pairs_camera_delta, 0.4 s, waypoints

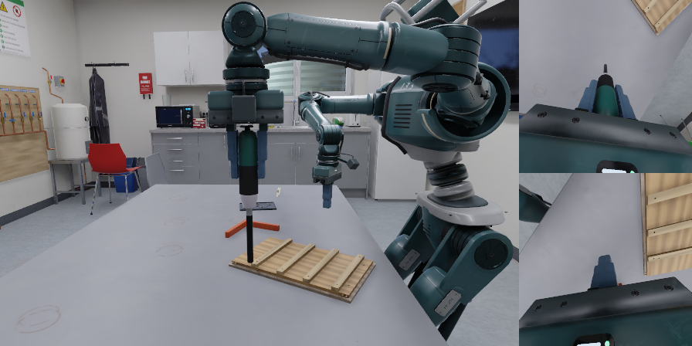R 206 94 1028, 1 98 18, -55 15 -82, 0. L -17 -4 528, 2 98 19, 100 0 -8, 31. Base. Camera 404, -1 -98 -19

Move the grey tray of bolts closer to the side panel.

R: position x=+0 y=+0 z=+0 | L: position x=+0 y=-1 z=-1 rotation rx=+0.1 ry=-0.1 rz=+0.1 grip=-31 | base forward=+0 left=-13 turn_left=+0.0
